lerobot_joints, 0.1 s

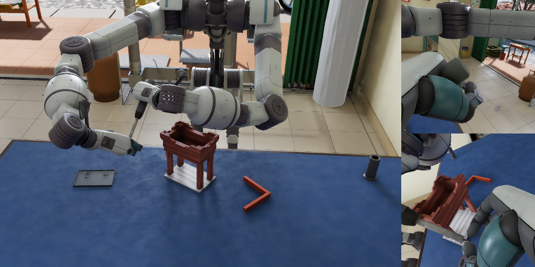R joints 110 42 -91 60 137 -100 -33, 718 -273 984, -78 7 -62, 26 94 -21, 2, tips 25 42 133, 27 75 135, 9 54 92. L joints 84 5 -51 85 114 -92 -15, 526 -223 1059, -72 -3 -69, 19 95 -24, 0, tips 48 -80 126, 30 -52 80, 8 -50 81. Torso joints 440. Base. Camera 1868 71 1803, -83 -7 -55, -8 100 0
{"right_j1.pos": 109.7, "right_j2.pos": 42.2, "right_j3.pos": -91.0, "right_j4.pos": 60.3, "right_j5.pos": 136.7, "right_j6.pos": -99.7, "right_j7.pos": -32.9, "right_grip.pos": 2, "right_thumb_x.pos": 24.5, "right_thumb_y.pos": 42.1, "right_thumb_z.pos": 133.0, "right_index_x.pos": 27.1, "right_index_y.pos": 74.7, "right_index_z.pos": 134.9, "right_middle_x.pos": 8.9, "right_middle_y.pos": 54.2, "right_middle_z.pos": 92.4, "left_j1.pos": 84.1, "left_j2.pos": 4.7, "left_j3.pos": -51.4, "left_j4.pos": 84.7, "left_j5.pos": 114.2, "left_j6.pos": -91.9, "left_j7.pos": -14.9, "left_grip.pos": 0, "left_thumb_x.pos": 47.6, "left_thumb_y.pos": -80.1, "left_thumb_z.pos": 125.6, "left_index_x.pos": 30.0, "left_index_y.pos": -52.2, "left_index_z.pos": 80.2, "left_middle_x.pos": 7.8, "left_middle_y.pos": -50.1, "left_middle_z.pos": 80.5, "t1.pos": 440.2, "forward.pos": 0.0, "left.pos": 0.0, "turn_left.pos": 0.0}

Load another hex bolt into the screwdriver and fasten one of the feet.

{"right_j1.pos": 110.0, "right_j2.pos": 40.7, "right_j3.pos": -90.6, "right_j4.pos": 57.3, "right_j5.pos": 136.5, "right_j6.pos": -101.2, "right_j7.pos": -33.5, "right_grip.pos": 2, "right_thumb_x.pos": 24.6, "right_thumb_y.pos": 42.2, "right_thumb_z.pos": 133.0, "right_index_x.pos": 27.1, "right_index_y.pos": 74.8, "right_index_z.pos": 134.8, "right_middle_x.pos": 8.9, "right_middle_y.pos": 54.3, "right_middle_z.pos": 91.7, "left_j1.pos": 84.2, "left_j2.pos": 4.8, "left_j3.pos": -51.4, "left_j4.pos": 84.9, "left_j5.pos": 114.0, "left_j6.pos": -91.9, "left_j7.pos": -15.0, "left_grip.pos": 0, "left_thumb_x.pos": 43.6, "left_thumb_y.pos": -89.1, "left_thumb_z.pos": 119.4, "left_index_x.pos": 31.2, "left_index_y.pos": -57.1, "left_index_z.pos": 69.2, "left_middle_x.pos": 8.4, "left_middle_y.pos": -52.1, "left_middle_z.pos": 75.5, "t1.pos": 440.3, "forward.pos": 0.0, "left.pos": 0.2, "turn_left.pos": 0.0}
